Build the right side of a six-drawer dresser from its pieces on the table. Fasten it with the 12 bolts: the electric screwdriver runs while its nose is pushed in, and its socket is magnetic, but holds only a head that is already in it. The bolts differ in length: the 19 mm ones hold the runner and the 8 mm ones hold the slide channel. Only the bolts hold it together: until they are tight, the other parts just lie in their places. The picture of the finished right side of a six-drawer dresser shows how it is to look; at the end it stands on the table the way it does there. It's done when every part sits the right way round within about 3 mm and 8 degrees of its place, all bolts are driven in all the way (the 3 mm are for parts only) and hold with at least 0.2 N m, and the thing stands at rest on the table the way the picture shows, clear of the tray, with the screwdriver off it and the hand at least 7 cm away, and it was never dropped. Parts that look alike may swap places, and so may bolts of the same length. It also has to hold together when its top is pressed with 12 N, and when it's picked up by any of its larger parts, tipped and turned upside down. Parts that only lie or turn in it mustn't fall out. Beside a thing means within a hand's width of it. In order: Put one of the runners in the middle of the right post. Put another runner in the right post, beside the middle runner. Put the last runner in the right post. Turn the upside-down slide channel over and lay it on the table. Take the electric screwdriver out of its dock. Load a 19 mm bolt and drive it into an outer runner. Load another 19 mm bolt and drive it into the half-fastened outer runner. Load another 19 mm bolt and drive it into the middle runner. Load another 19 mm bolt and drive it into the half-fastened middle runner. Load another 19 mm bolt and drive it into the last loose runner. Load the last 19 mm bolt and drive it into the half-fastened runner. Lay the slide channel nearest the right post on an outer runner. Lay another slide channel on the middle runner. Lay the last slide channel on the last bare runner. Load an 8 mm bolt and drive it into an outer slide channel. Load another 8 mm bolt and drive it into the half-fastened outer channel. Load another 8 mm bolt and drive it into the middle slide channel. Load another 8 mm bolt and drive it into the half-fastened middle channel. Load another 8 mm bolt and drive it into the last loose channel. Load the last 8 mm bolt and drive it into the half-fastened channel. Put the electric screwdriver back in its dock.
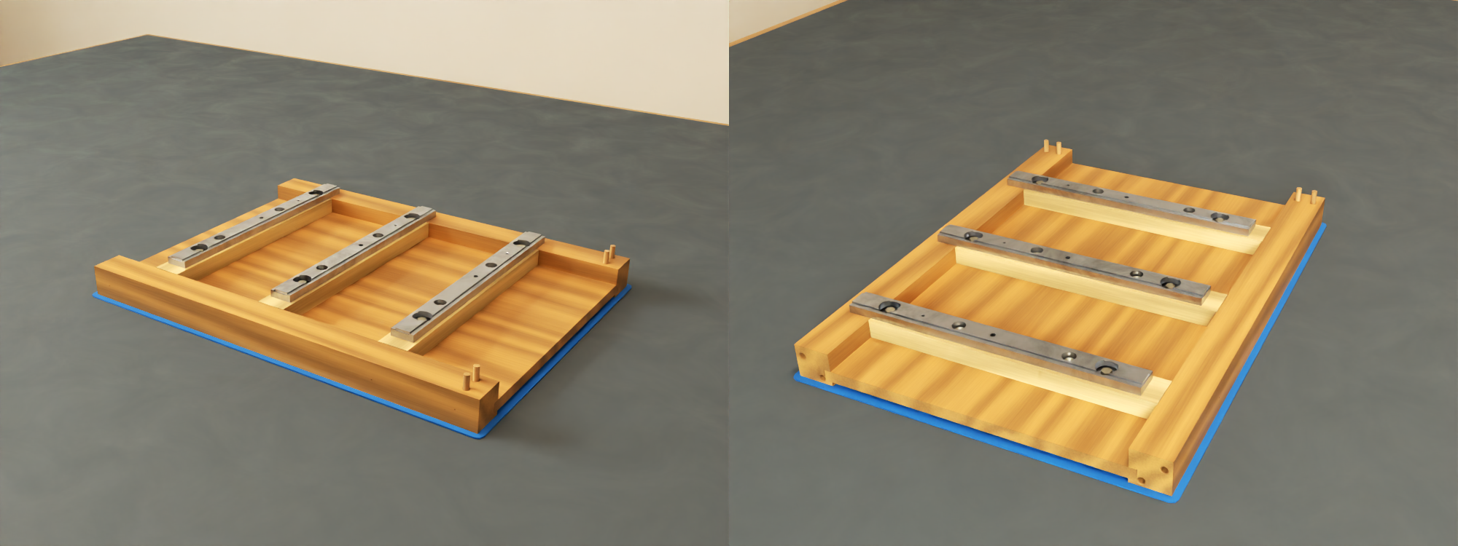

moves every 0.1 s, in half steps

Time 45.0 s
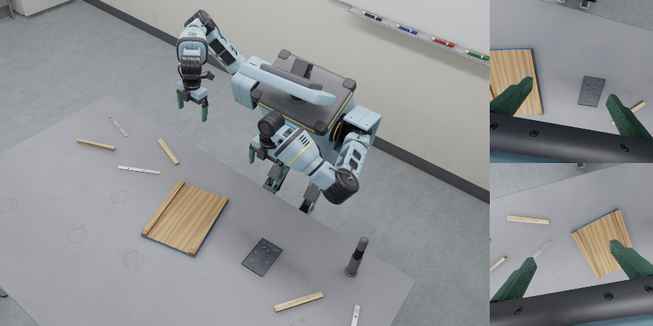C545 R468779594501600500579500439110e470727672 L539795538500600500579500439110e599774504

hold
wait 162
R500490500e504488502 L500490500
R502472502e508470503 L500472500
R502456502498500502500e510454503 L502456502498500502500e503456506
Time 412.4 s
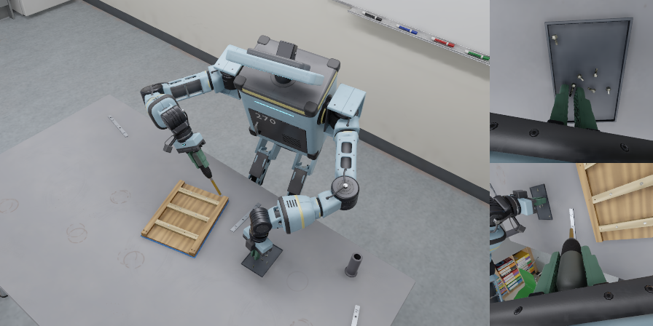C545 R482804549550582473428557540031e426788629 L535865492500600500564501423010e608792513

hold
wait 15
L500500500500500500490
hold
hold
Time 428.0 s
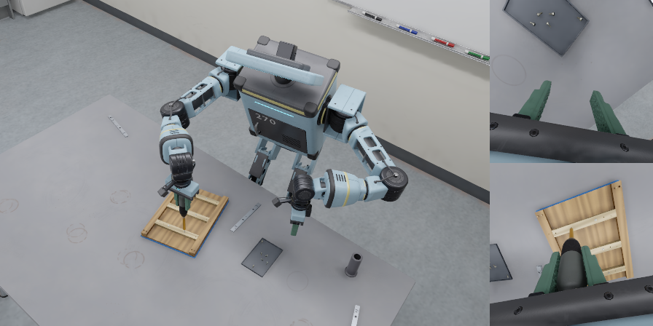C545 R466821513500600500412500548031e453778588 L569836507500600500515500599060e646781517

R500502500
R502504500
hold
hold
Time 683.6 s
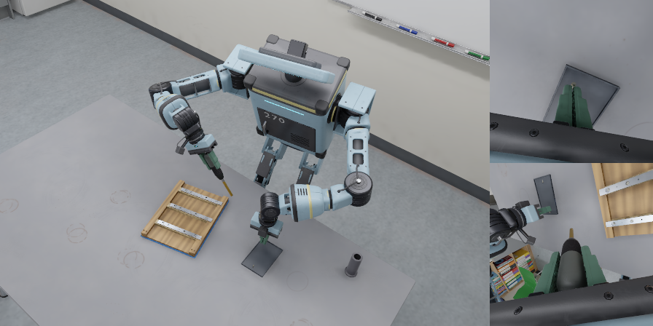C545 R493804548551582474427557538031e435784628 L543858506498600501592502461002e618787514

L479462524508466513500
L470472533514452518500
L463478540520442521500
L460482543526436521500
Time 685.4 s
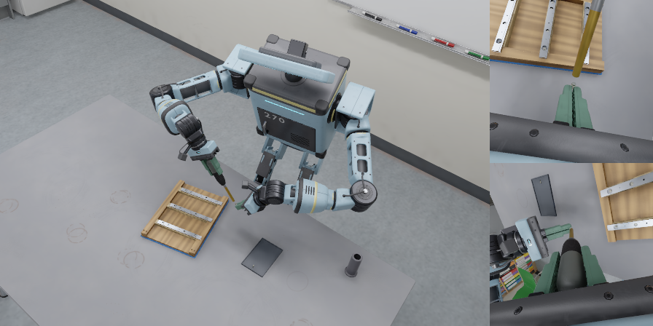C545 R495810545551582474427557538031e436787627 L517844535443576530547500588002e625800518

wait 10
R500498500
hold
hold
hold
hold
R502500498
R506506497
R510510497
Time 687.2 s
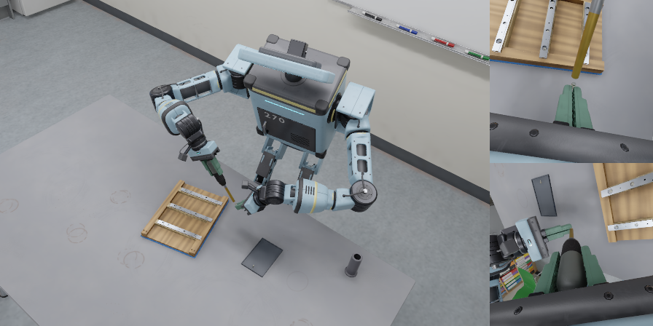C545 R496810545551582474427557538031e436787626 L517844535443576530547500588002e625800518

R508508499
hold
R500500500
R500500498
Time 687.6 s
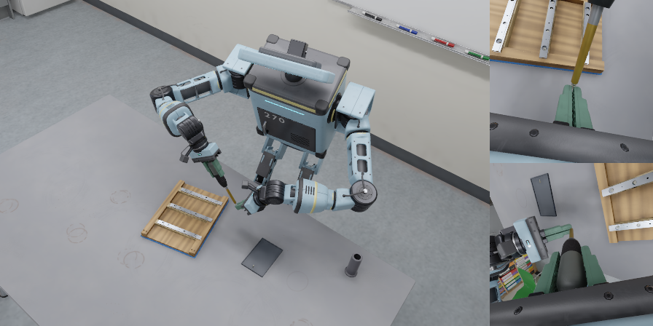C545 R497812545551582474427557538031e436788626 L517844535443576530547500588002e625800518

R502500498
R502500500
R502502500
R500502500498498500500
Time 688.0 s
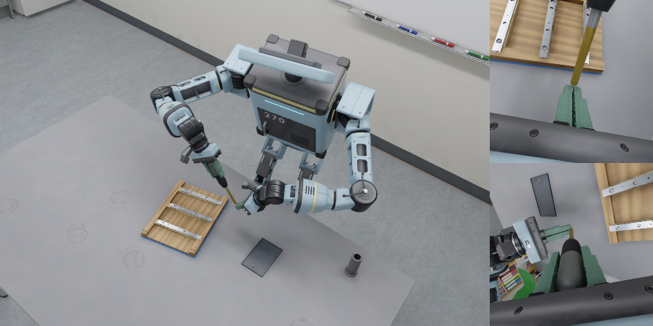C545 R497812545551582474427557538031e437788626 L517844535443576530547500588002e625800518

R500500498494492501500
R502498496490486503500
R504498497485478506500
R504498499481472508500
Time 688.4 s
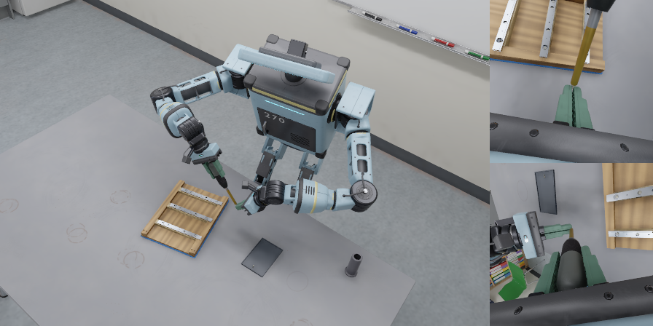C545 R497812544551582474421556523031e437789625 L517844535443577530547500588002e625800518

R504498502479468509500
R503500504474462511500
R501500504472458511500
R500502502472456511500
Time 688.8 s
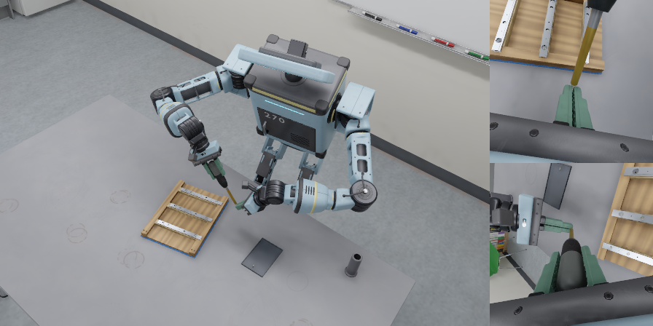C545 R497812545551582473414550488031e437789626 L517844535443577530547500588002e625800518

R500502498472454513500
R500500496472452515500
R500498496470450516500e500496496
R502498496468448516500
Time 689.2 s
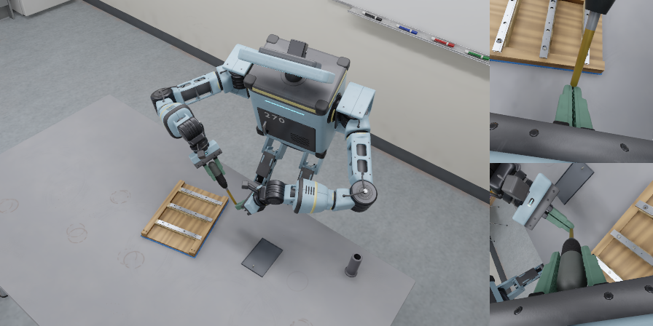C545 R497812544551582474421532447031e437790625 L517844535443576530547500588001e625800518

R502496498466448516500
R504496500466448516500
R504498502466446516500
R504500502464446516500
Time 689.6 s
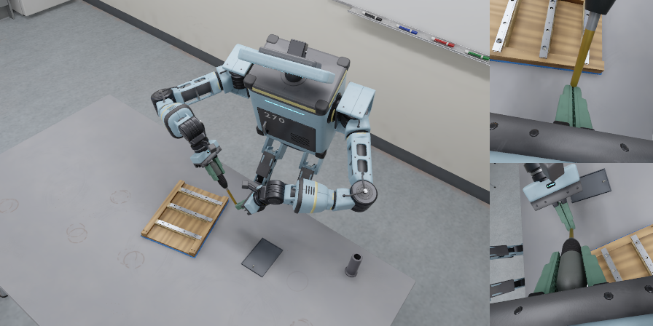C545 R498812545551582474448505415031e438790625 L517844535443577530547500588001e625800518

R502500502466444516500
R500500500466444516500
R500500500466444516500
R502498500470450514500
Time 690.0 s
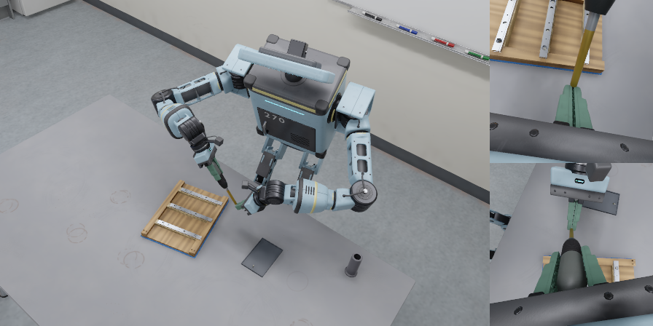C545 R498813545551582474488477403031e438792625 L517844535443577530547500588001e625800518

R502498500483472508500
hold
hold
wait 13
L500500500500500500514
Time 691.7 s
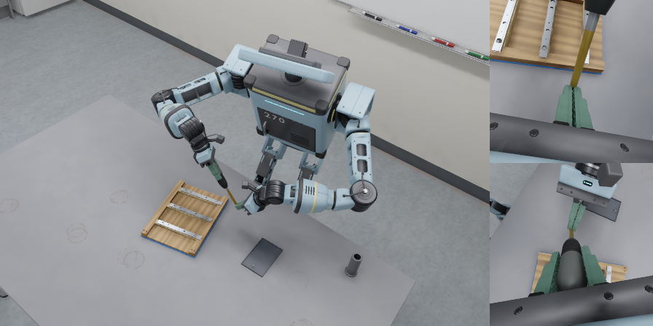C545 R498812545551582474496472404031e438792625 L517844535443577530547500588002e625800518

L500500500500500500510
hold
hold
R498496500 L500502500
R496492501 L502504500
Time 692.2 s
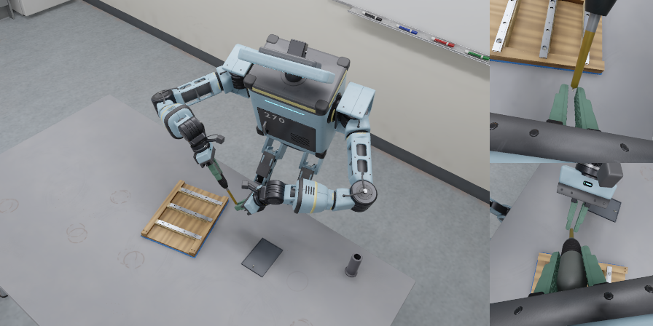C545 R498812545551582474496472404031e438792625 L517844535443577530547500588012e625800518

R492488503 L504506497
R485482504502504500500 L507510493498502500500
R474482501510514499500 L510514481492508499500
R461486491520528498500 L514516465480520496500
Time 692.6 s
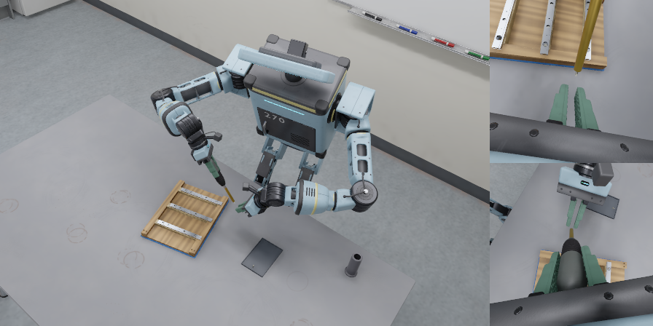C545 R495809545550583475491475403031e437790625 L518846533444578530549502587012e626801518

R448494481530544500500 L517516446470532494500
R439500472538558503500 L521518430463544491500
R435504470540566503500 L522518420459552489503
R435506468540570505500 L522518418459556487500
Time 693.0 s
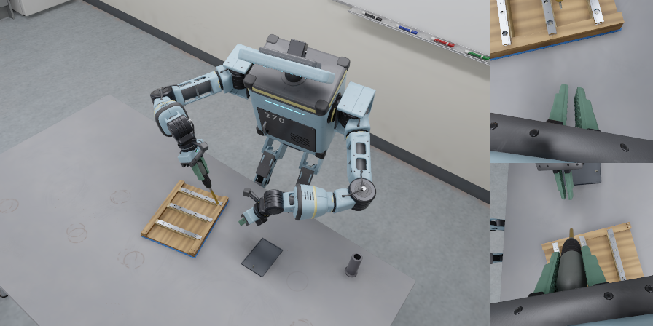C545 R482809540540589480453501412031e438785620 L523850518457588523574519564015e622796516

R435508470537572507500e510468469 L522518416462558485495
R437508468534572506500 L524516418464558483500
R435508468529572508500 L524514418466560482500
R437510470529574512500 L524516416470562480500
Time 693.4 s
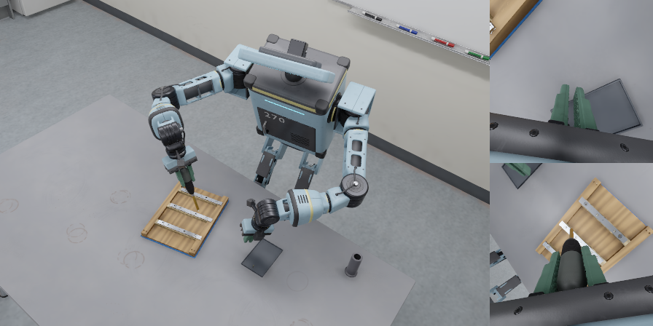C545 R468811533526596487413517453031e441779613 L528854500477597512596520519009e614791516

R437510470525576513500 L522516418474562479500
R437514468523576513500 L520514422479558477500
R437514470520574515500 L516512433484550480500
R439512470516572516500 L512508453490536487500
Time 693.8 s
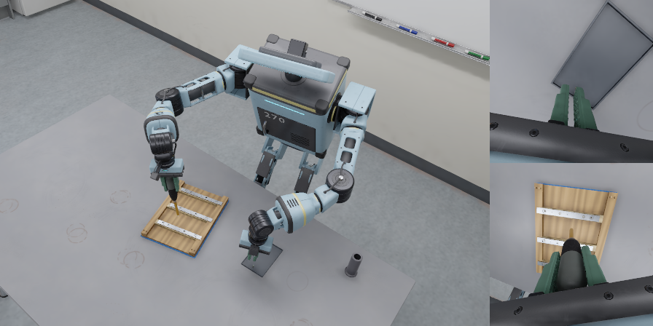C545 R453815526511599495401511511031e446775604 L532857483496600503596505474009e601787517

R449510476510562515500 L507506473493522491500
R466508484507544511500 L503500488
R481504492503526506500 L500498498498502500500
R492502497
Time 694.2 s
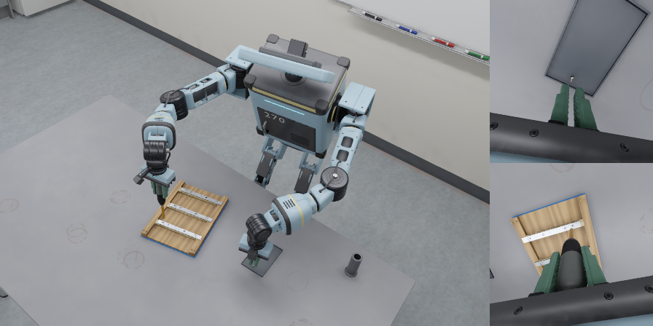C545 R445817522501600500411501546031e451773598 L533857479500600500593500464009e598787518

R498500498500502502500
hold
hold
hold
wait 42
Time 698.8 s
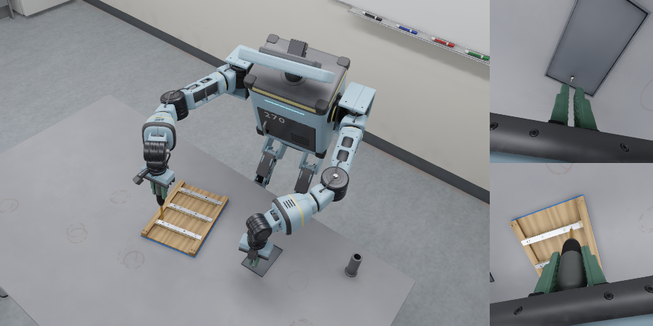C545 R445817522500600500411501547031e451773598 L533857479500600500594500465009e598787518

R502504500
R502520502
R502532502
R500526502
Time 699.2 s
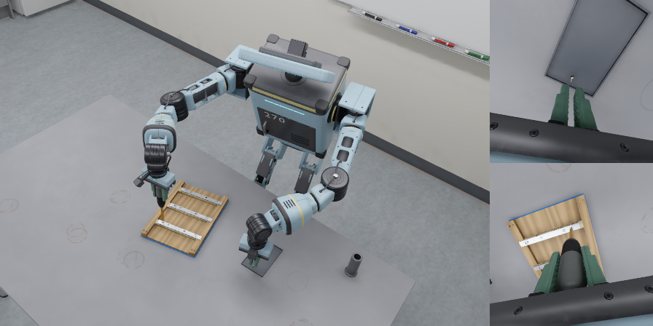C545 R445821522500600500412501547031e451775599 L533857479500600500594500465009e598787518

R500514500
hold
R500500500
R500500500
